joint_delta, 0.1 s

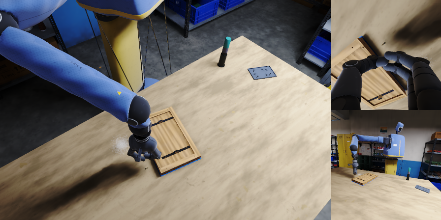R joints 76 90 -104 104 -63 -7 -92, 474 -729 61, 0 0 -100, -97 -24 0, 0, tips 0 -6 157, 15 6 159, -15 4 159. Torso joints 794. Base. Camera 732 -1055 954, -27 53 -80, 89 45 1

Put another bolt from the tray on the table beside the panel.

R475491488473537502488500t500502499i500498499m500499500 B500500500
